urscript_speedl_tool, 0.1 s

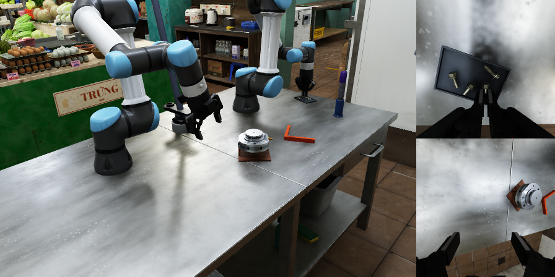R -16 442 1001, 24 94 25, 67 -34 66, 85. L 547 644 1915, 0 100 -1, -69 1 72, 5. Camera 673, -2 43 90, 100 4 0

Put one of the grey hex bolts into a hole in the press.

speedl(in_tool([0.000, 0.000, 0.000, 0.00, 0.00, 0.00]), a=5) # right
rq_move(1) # right
speedl(in_tool([0.001, 0.000, -0.052, 0.00, 0.00, 0.00]), a=5) # left
rq_move(240) # left
